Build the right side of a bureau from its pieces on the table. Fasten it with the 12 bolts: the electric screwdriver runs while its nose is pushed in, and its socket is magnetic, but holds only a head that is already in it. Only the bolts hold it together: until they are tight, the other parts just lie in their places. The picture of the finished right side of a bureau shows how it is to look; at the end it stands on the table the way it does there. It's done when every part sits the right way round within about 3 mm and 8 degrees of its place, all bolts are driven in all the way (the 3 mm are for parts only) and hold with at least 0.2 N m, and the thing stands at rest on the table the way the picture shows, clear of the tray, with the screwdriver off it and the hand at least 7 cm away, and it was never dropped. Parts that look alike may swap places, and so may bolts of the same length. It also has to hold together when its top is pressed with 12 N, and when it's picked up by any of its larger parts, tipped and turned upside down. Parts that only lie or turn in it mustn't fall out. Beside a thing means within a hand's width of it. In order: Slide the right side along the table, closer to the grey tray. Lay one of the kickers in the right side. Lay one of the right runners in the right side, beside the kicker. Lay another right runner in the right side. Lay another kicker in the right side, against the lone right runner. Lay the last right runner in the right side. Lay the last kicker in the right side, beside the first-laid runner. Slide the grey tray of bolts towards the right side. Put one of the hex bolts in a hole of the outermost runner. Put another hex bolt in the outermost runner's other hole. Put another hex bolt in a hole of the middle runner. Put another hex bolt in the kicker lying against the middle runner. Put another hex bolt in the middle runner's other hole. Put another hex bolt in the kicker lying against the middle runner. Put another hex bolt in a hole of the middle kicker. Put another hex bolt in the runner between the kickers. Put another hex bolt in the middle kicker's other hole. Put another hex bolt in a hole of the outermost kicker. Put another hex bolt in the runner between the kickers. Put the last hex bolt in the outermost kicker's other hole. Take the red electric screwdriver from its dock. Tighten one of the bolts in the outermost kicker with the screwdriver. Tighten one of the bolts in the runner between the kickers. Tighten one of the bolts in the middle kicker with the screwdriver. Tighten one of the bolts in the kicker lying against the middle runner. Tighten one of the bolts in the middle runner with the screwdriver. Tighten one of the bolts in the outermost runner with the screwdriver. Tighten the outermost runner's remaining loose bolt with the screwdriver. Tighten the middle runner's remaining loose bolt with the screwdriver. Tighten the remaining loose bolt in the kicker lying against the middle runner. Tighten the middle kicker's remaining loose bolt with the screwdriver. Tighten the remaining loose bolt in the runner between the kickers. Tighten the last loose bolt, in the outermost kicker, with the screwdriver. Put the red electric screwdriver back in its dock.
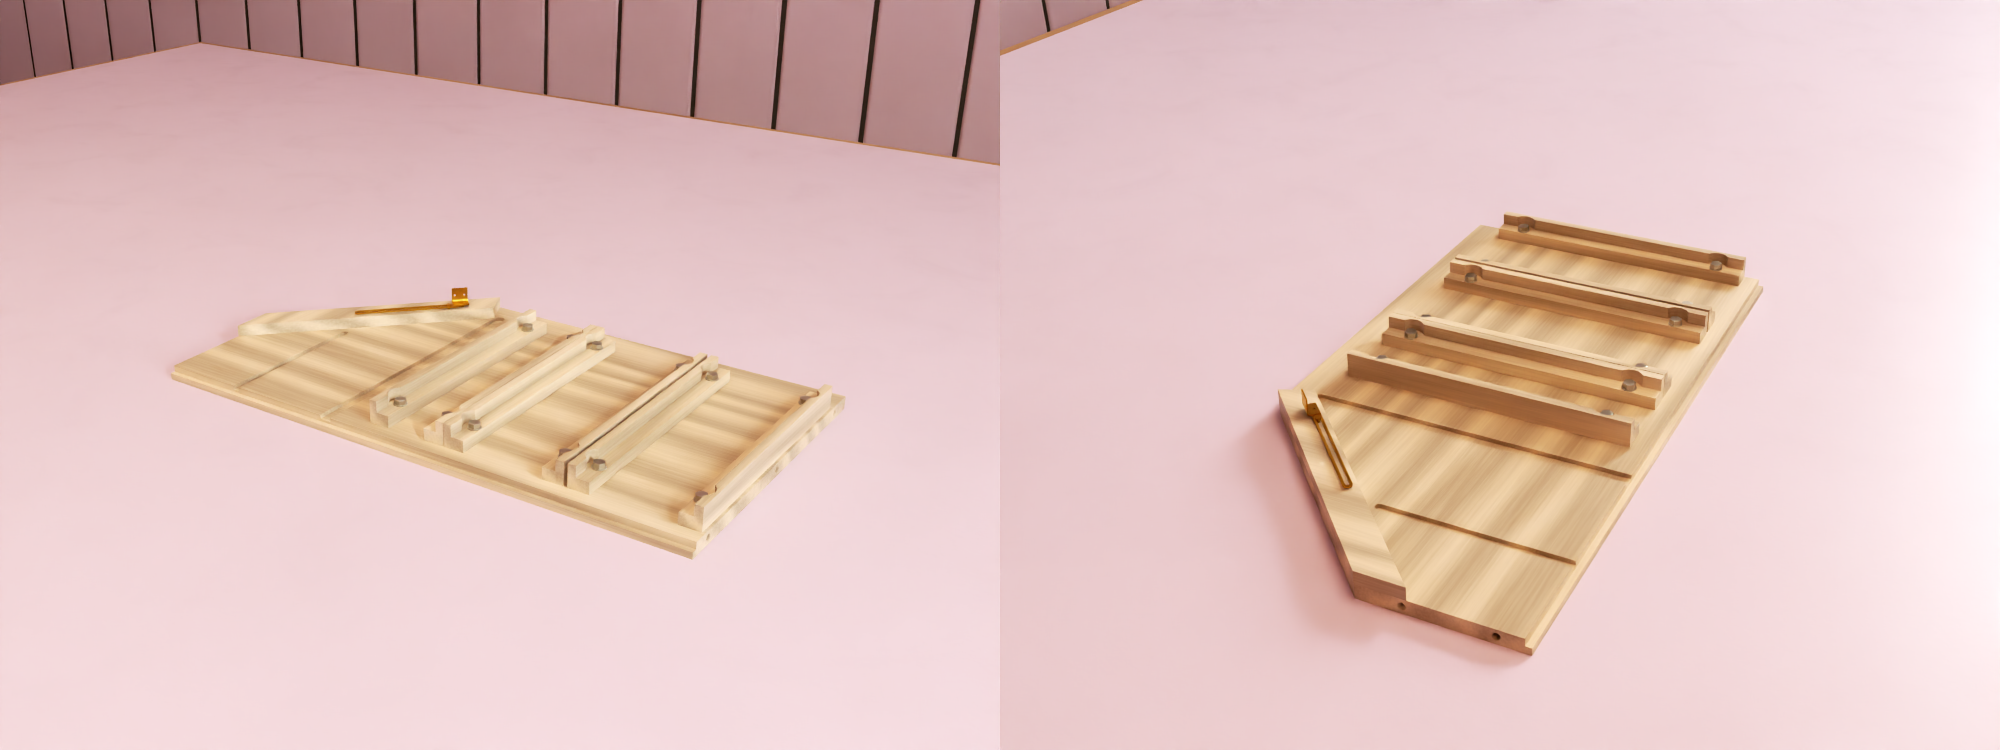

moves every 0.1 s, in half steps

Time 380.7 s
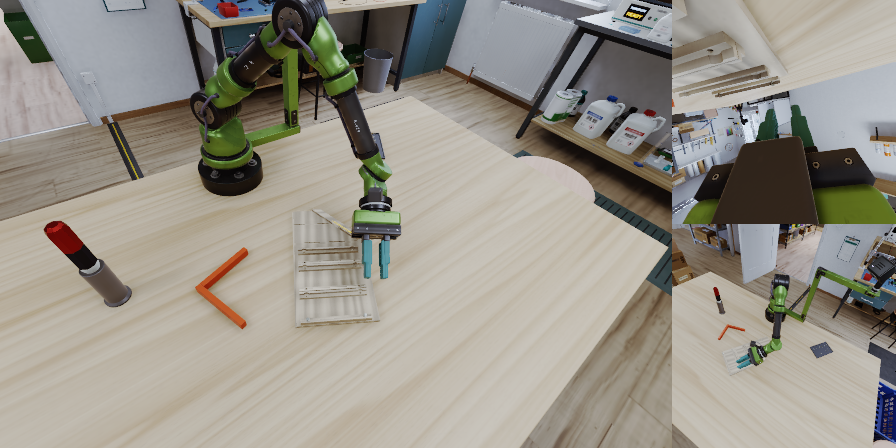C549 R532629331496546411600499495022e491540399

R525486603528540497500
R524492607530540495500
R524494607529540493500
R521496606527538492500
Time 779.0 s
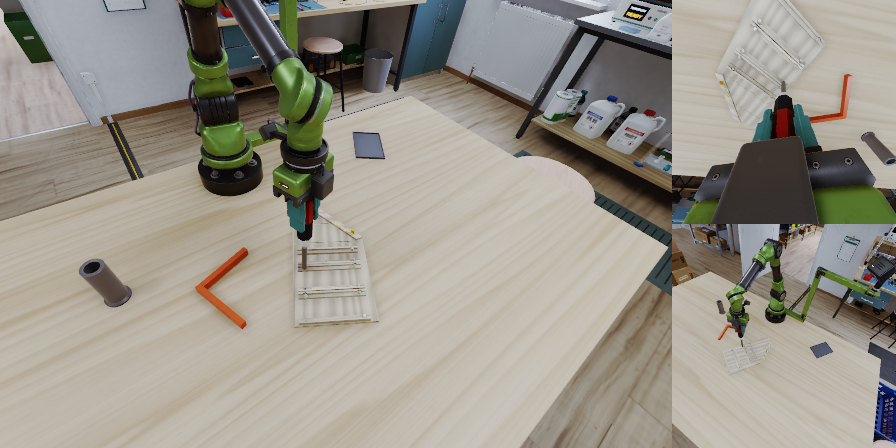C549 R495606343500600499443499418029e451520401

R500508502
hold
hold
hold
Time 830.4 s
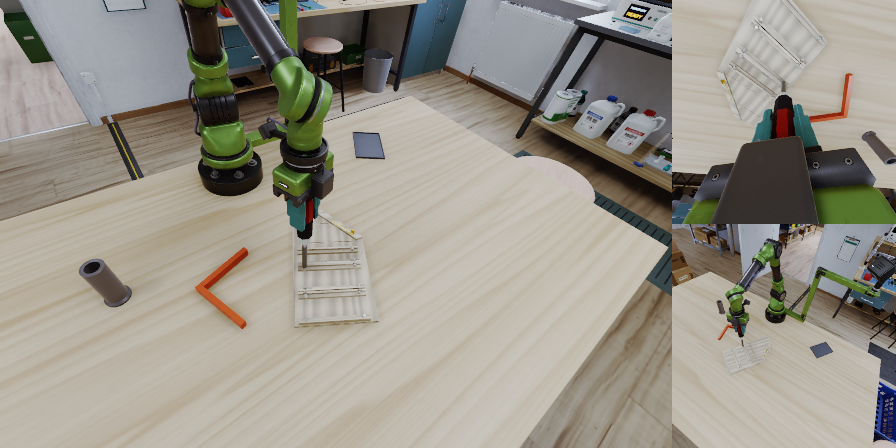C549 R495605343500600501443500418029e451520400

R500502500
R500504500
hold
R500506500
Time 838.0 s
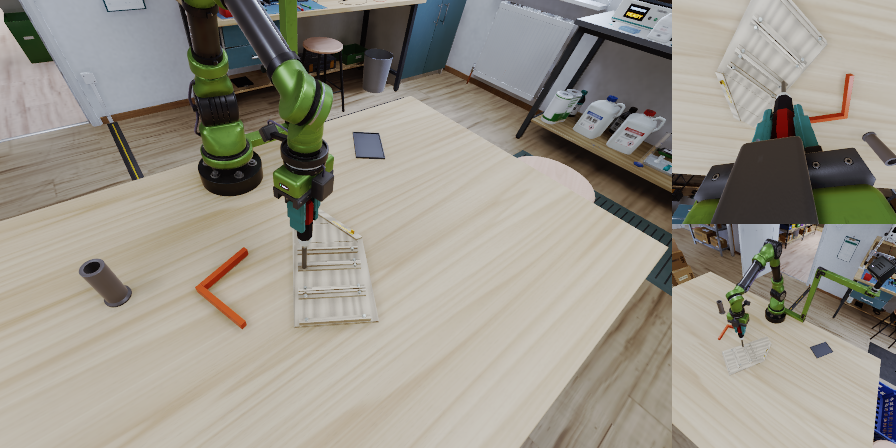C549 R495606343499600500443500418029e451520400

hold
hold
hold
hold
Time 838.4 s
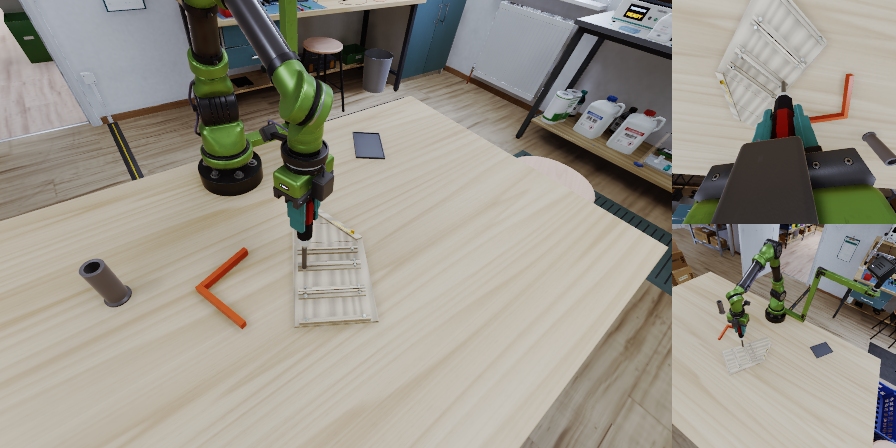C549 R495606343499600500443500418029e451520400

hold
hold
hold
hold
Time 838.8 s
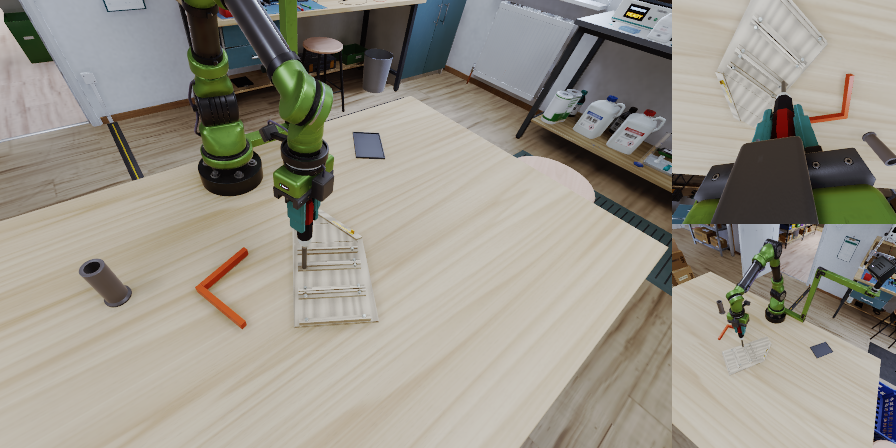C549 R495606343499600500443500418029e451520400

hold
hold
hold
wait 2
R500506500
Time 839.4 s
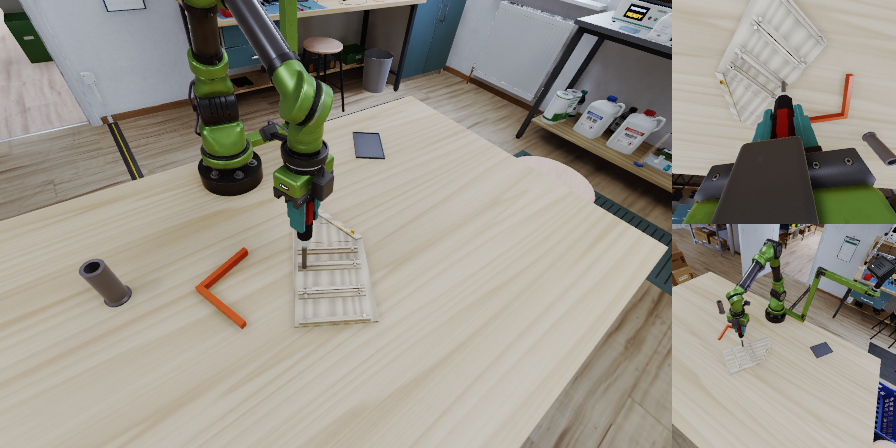C549 R495606343499600500443500418029e451520400

hold
R500508502
hold
R500506502
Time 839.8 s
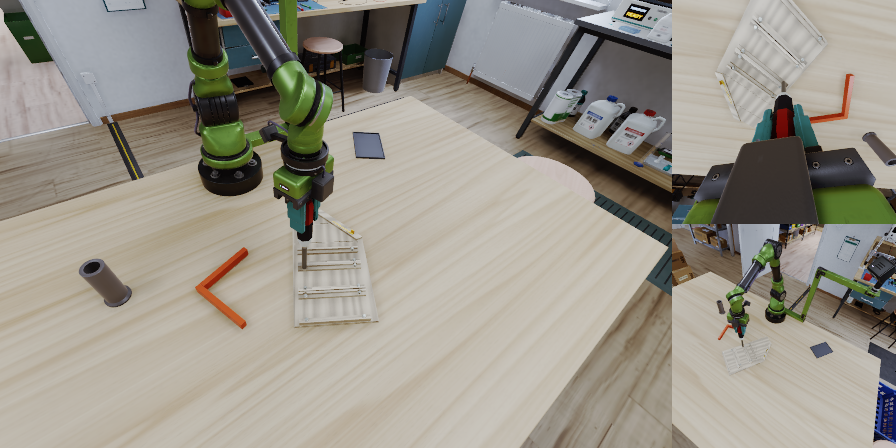C549 R495607343499600500443500418029e451520400

hold
hold
hold
hold
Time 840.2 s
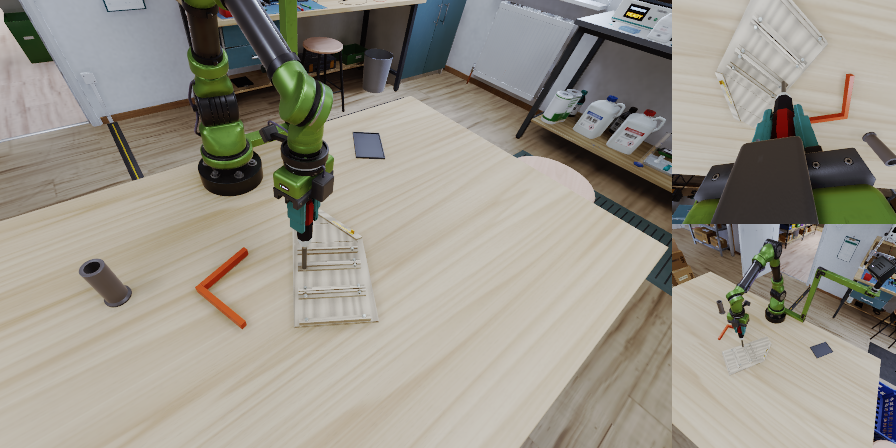C549 R495607343499600500443500418029e451520400

hold
hold
hold
hold
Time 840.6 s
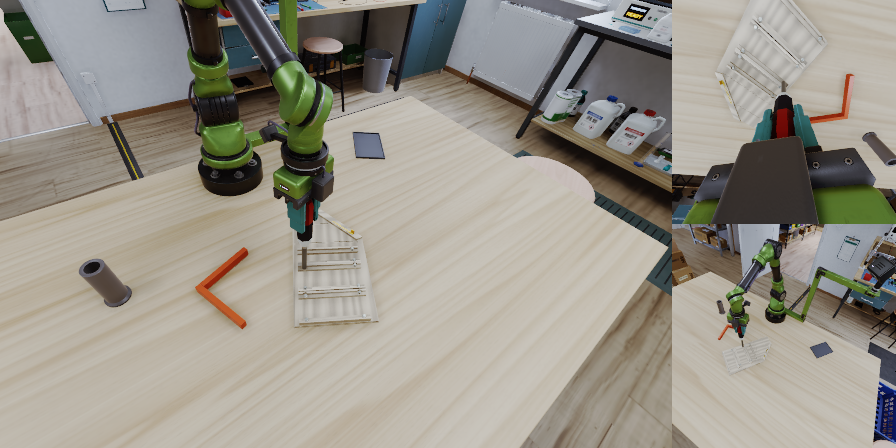C549 R495607343499600500443500418029e451520400

hold
hold
hold
hold
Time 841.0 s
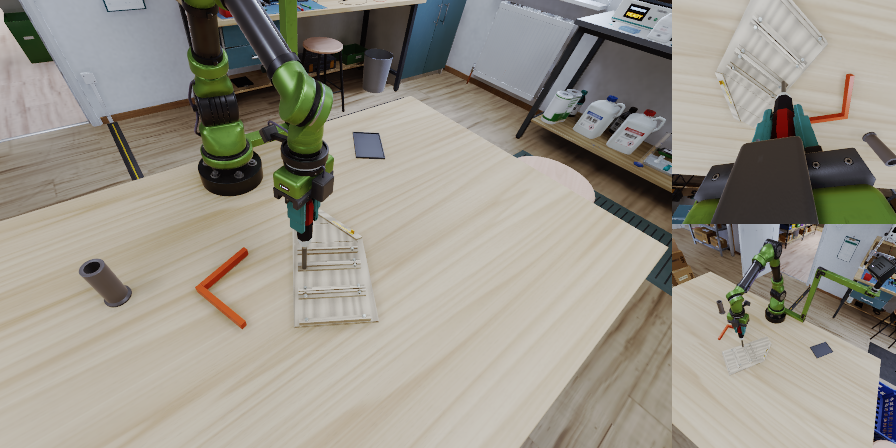C549 R495607343499600500443500418029e451520400

hold
hold
hold
hold
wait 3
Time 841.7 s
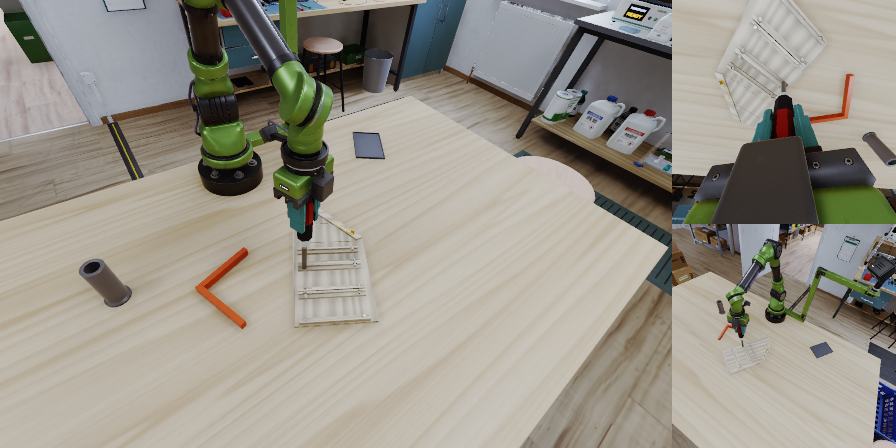C549 R495607343499600500443500418029e451520400

hold
hold
hold
hold
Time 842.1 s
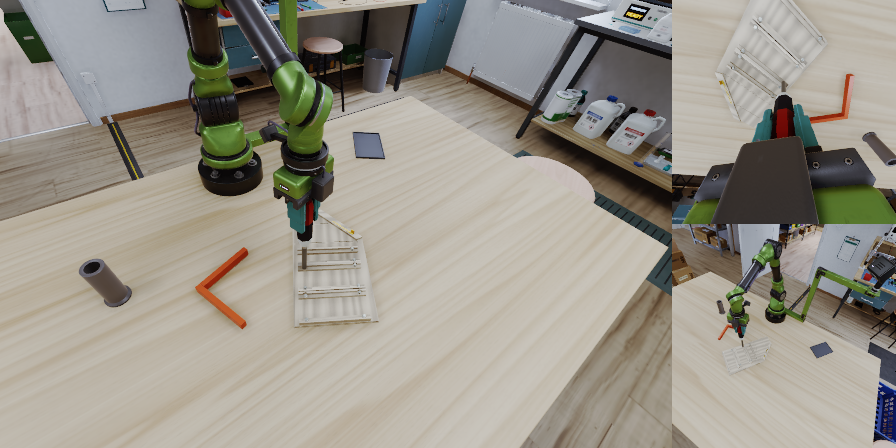C549 R495607343499600500443500418029e451520400

hold
hold
hold
hold
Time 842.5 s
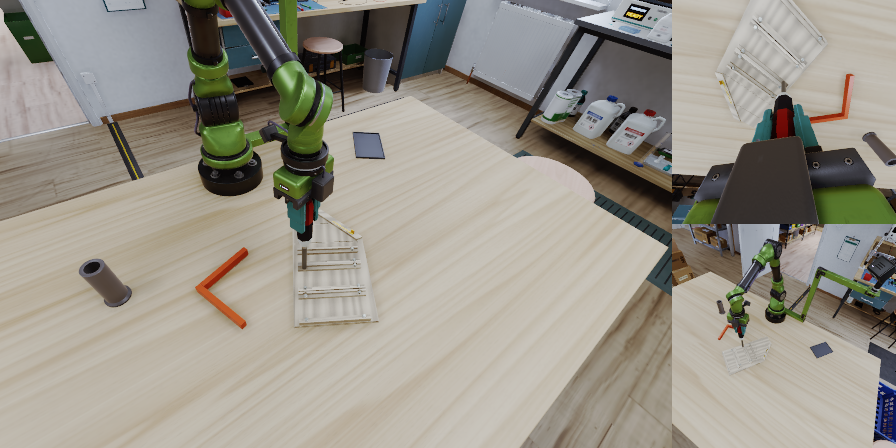C549 R495607343499600500443500418029e451520400

hold
hold
hold
hold
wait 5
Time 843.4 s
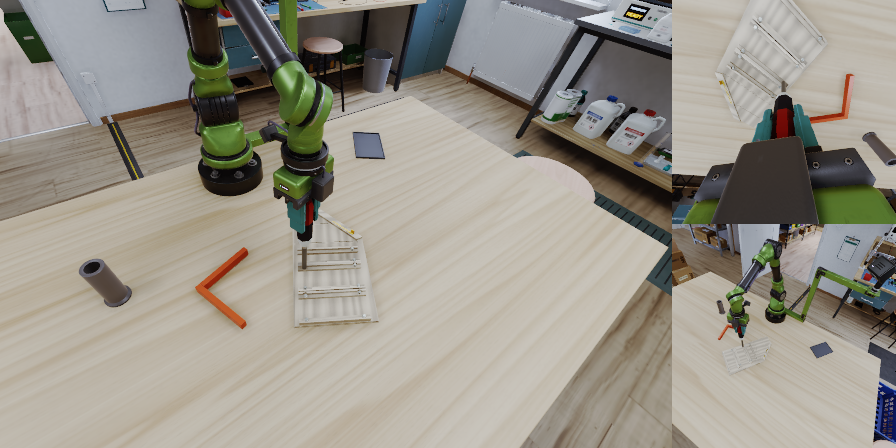C549 R495607343499600500443500418029e451520400

hold
hold
hold
hold
R500508500
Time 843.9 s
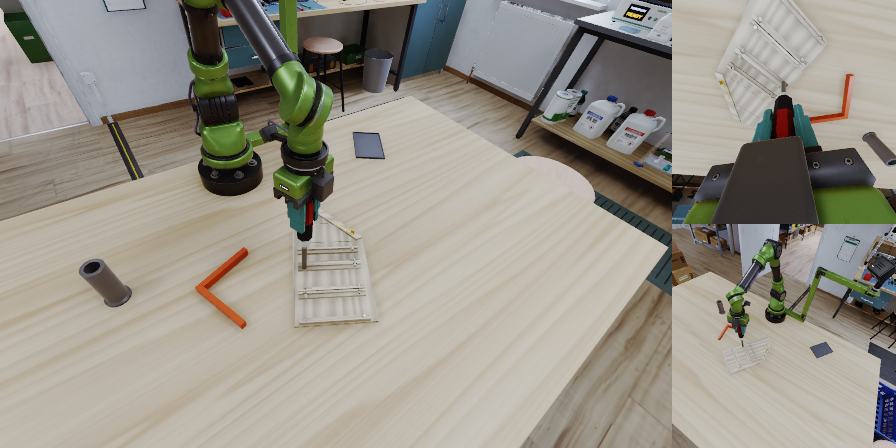C549 R495607343499600500443500418029e451520400

R498510500e494502493
hold
R498510500
hold
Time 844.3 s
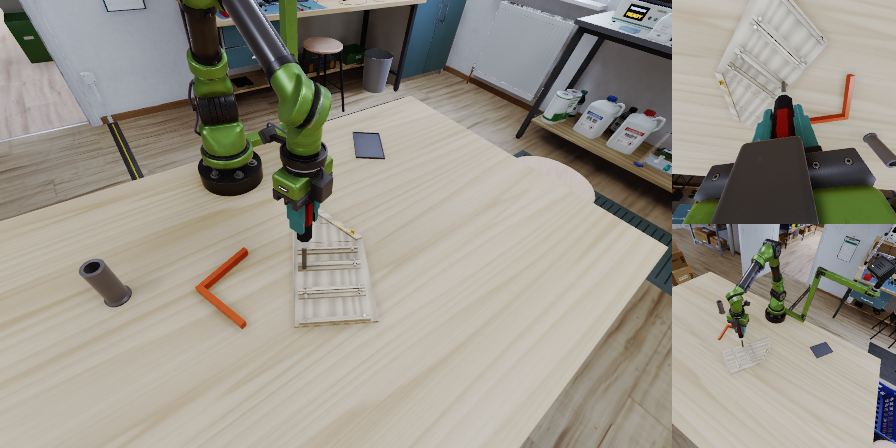C549 R495607343500600500443500418029e451520399

hold
hold
hold
hold
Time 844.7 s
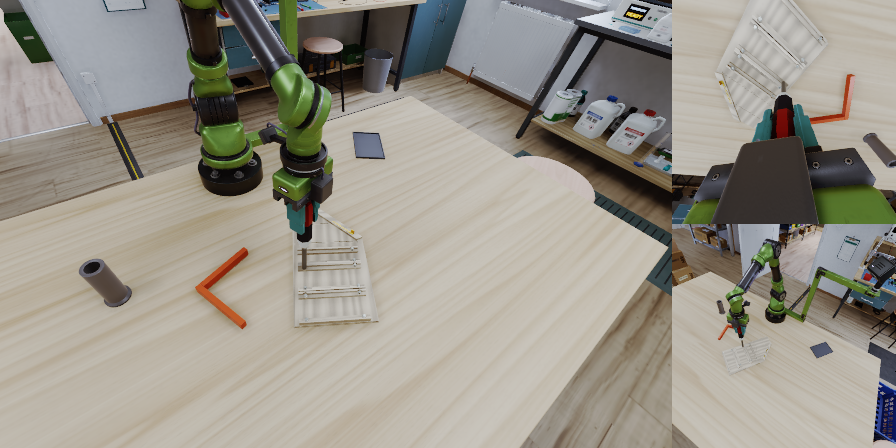C549 R495607343500600500443500418029e451520399

hold
hold
hold
R499510502
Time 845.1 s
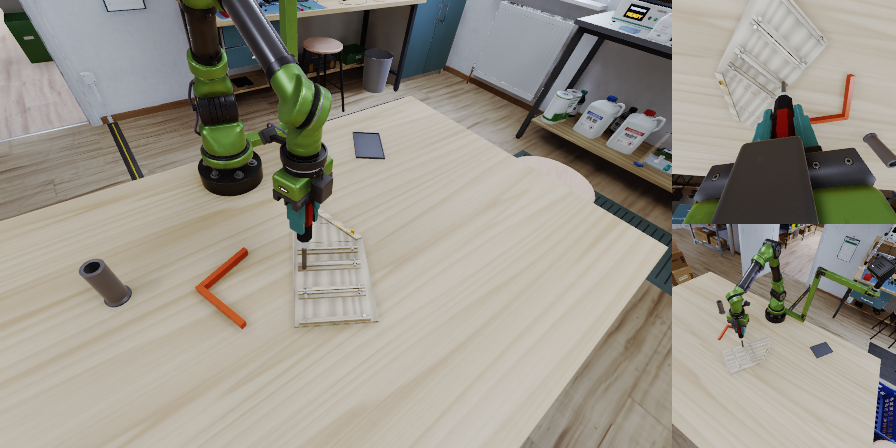C549 R495607343500600500443500418029e451520399

hold
hold
hold
hold
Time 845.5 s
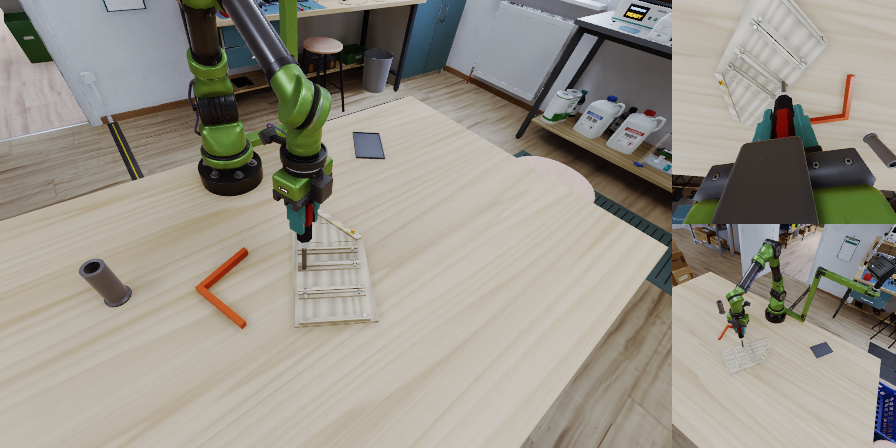C549 R495608343500600500443500418029e451520399

R500508500
hold
hold
hold
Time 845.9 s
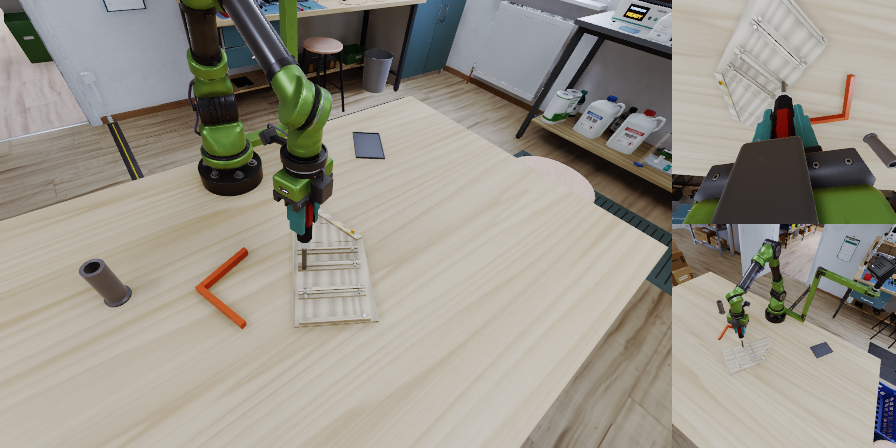C549 R495608343500600501443500418029e451520399

R499510502
hold
hold
R500508500500500500500
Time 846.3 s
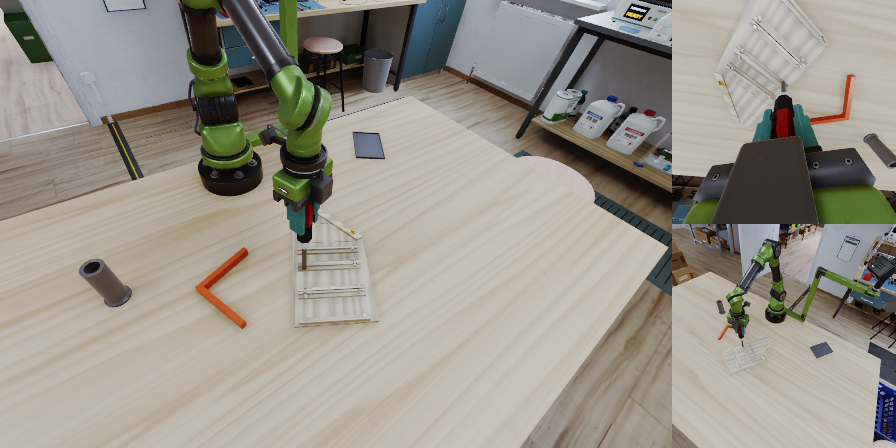C549 R495608343500600500443500418029e451520399

hold
hold
hold
hold
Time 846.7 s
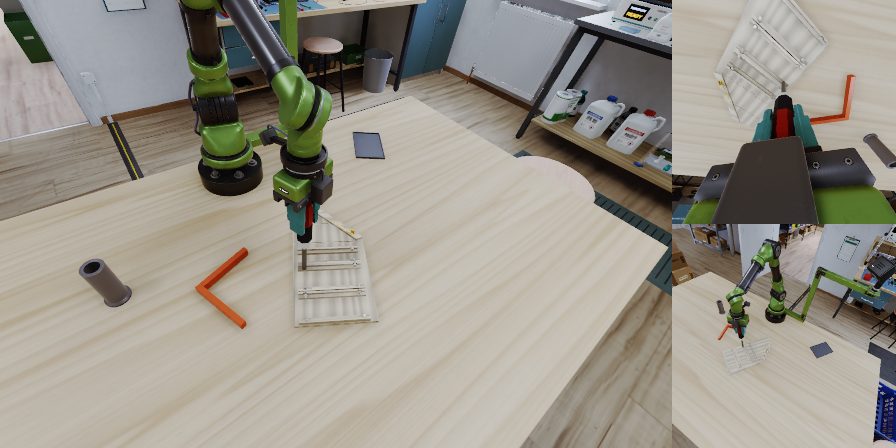C549 R495608343500600500443500418029e451520399

R500510500
hold
hold
hold
R499510502
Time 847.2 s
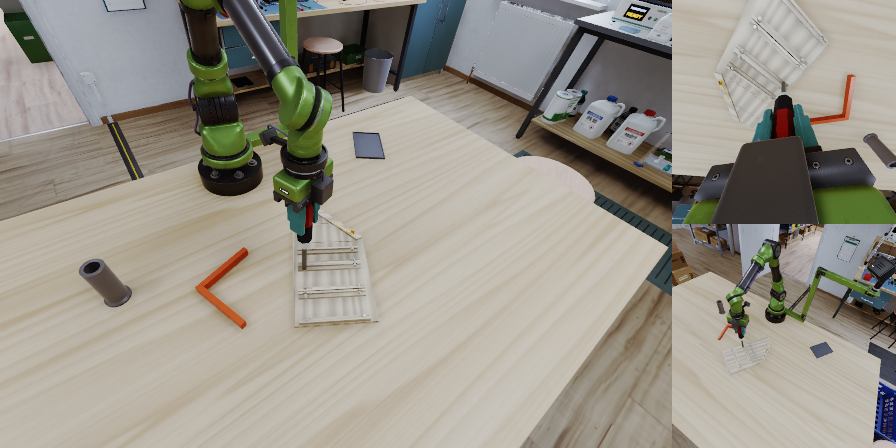C549 R495608343500600501443500418029e451520399

R499512502
hold
hold
hold
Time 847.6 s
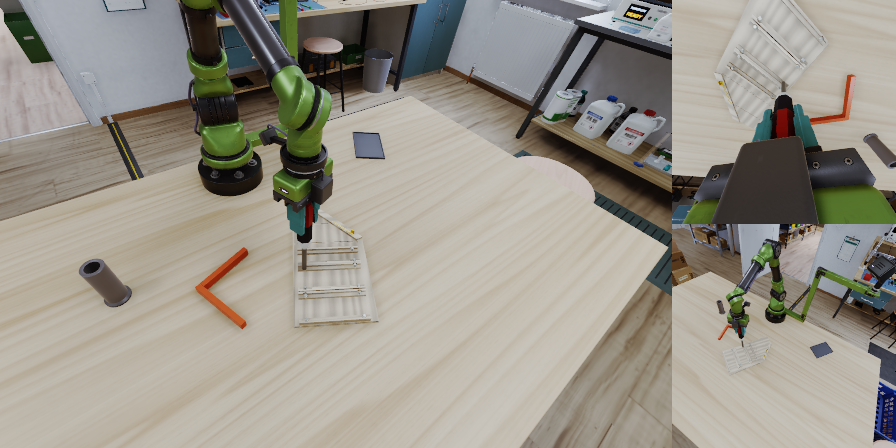C549 R495608343500600500443500418029e451520399

hold
hold
hold
hold
hold
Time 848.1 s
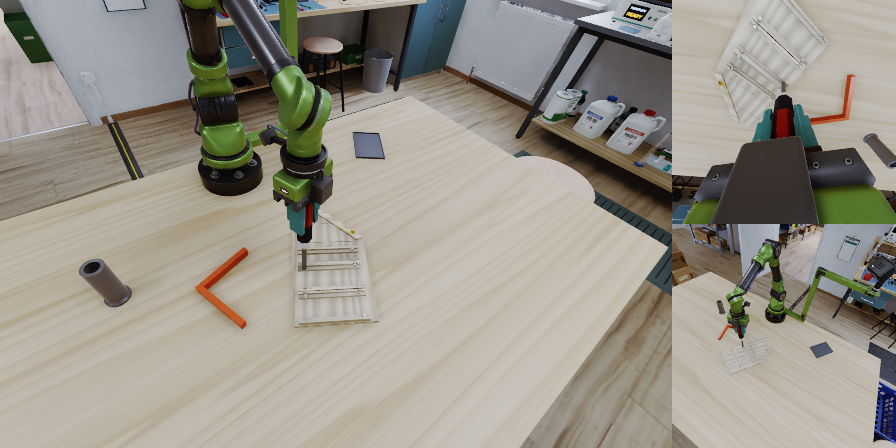C549 R495608343500600500443500418029e451520399

hold
hold
hold
hold
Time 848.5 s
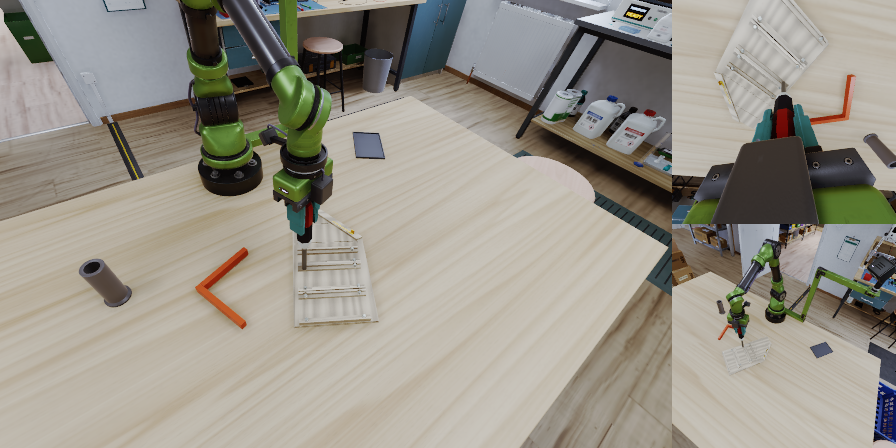C549 R495608343500600500443500418029e451520399

hold
hold
hold
R498504500
R498496499
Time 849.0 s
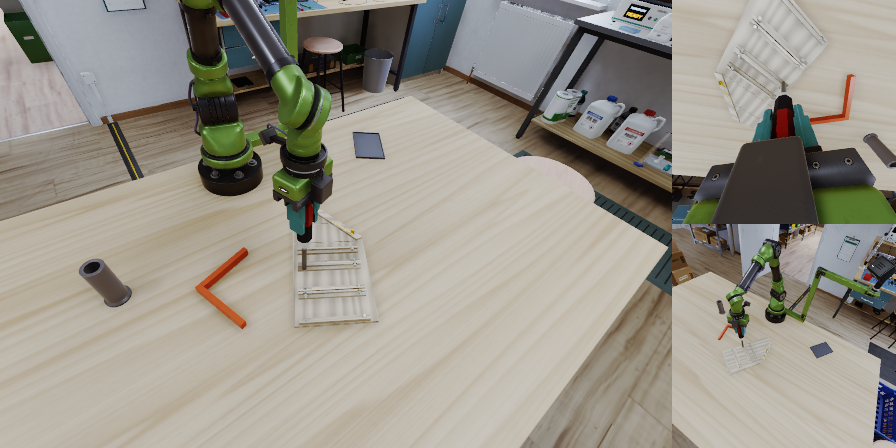C549 R495608343500600500443500418029e451520399

R494496493503500497500
R488502484509500494500
R485504479512500491500
R482504477514500490500
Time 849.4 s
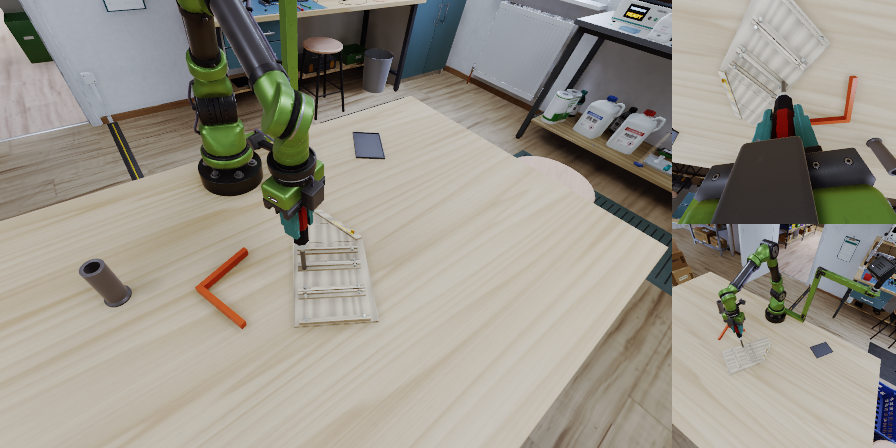C549 R493607340506599509443511418029e450521396

R482504476516500490500
R481506474516500488500
R481508474516500488500
R481508474516500490500
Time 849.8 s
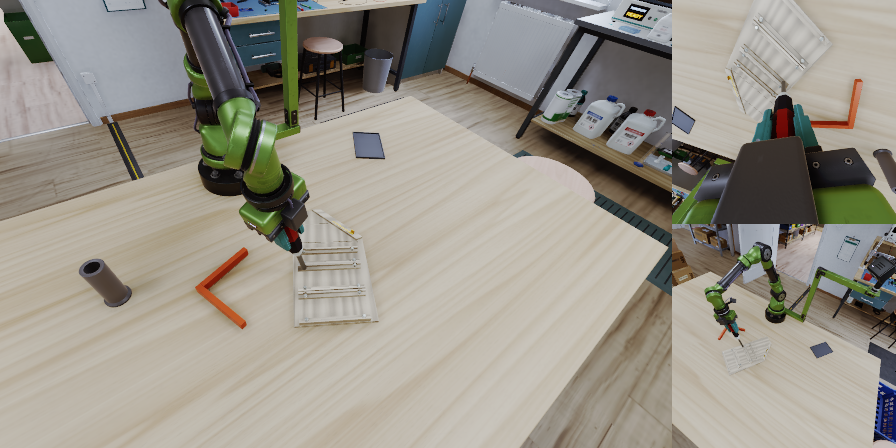C549 R489608335516596523445528421029e448524388

R484510475516500490500
R485510479514500490500
R488508484510500491500
R491506488509500494500
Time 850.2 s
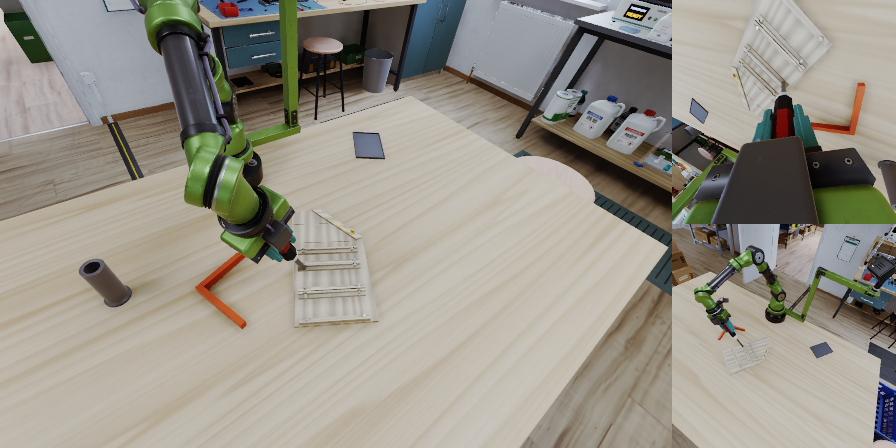C549 R486610331523591534448541425029e446529379

R494496491
R499482494498500500500
R507472496491500506500
R518470498484500512500
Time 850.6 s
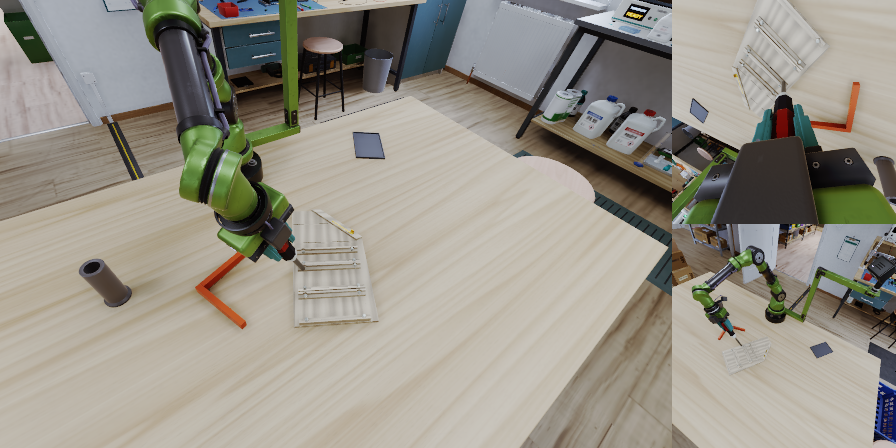C549 R487606329521593531447537424029e446529379

R526472498477500516500
R531476499475500516500
R533482502473500517500
R533488502474500519500
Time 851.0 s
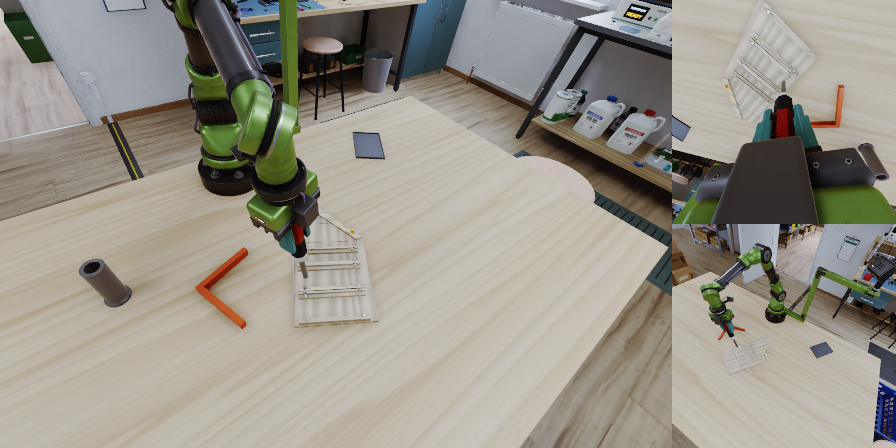C549 R493602330508599512444514419029e451525387

R529492501477500516500
R523496501482500512500
R513496501489500507500
hold
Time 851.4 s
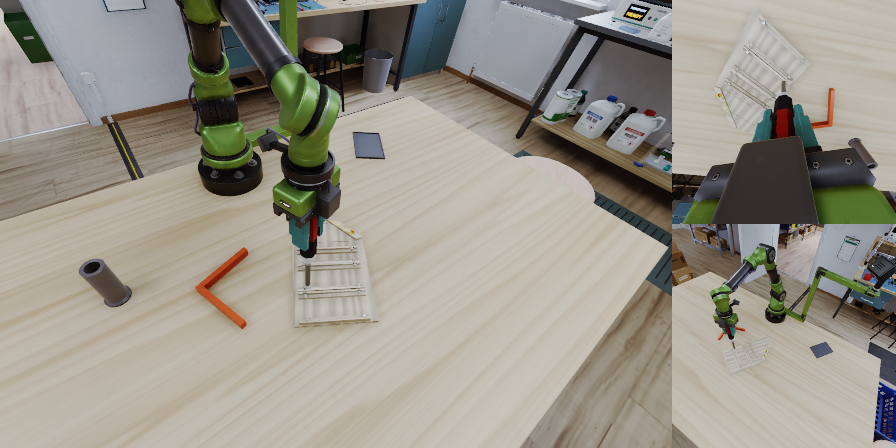C549 R497601330500600500443501418029e454524391

R500498500498500500500
hold
hold
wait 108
R500500500
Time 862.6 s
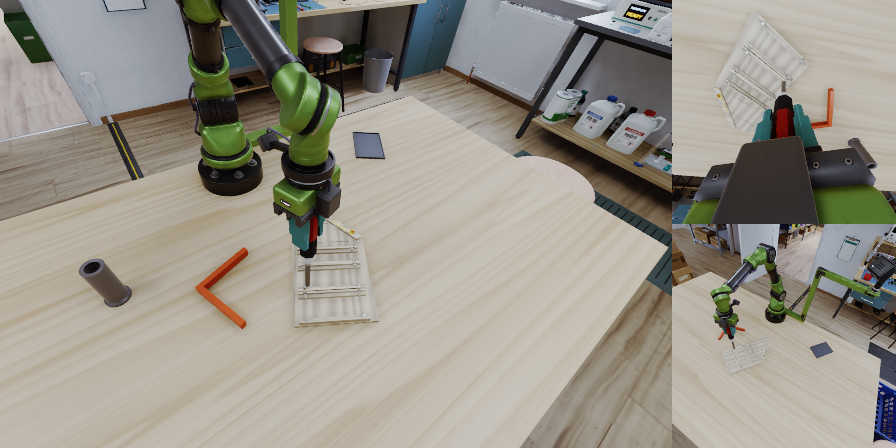C549 R497602330500600500443500418029e454524391

R497506503
R491512506
R493512504
R496510501
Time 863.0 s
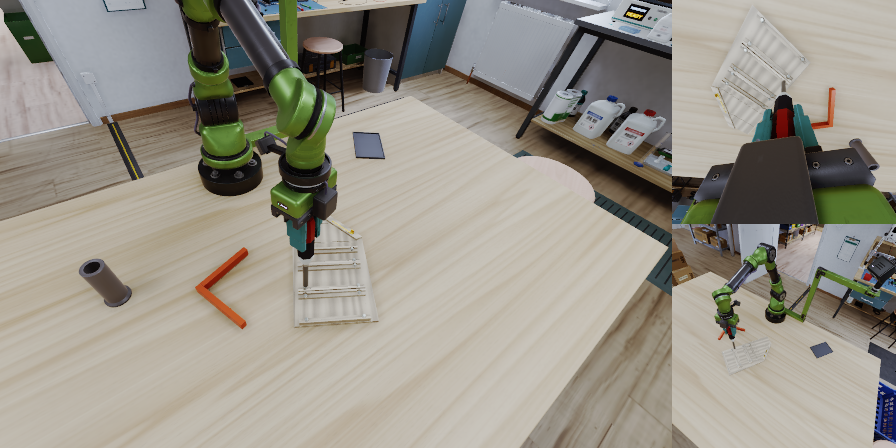C549 R496604331500600500443500418029e454523392

R498506500
R498502500
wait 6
R500500500
hold
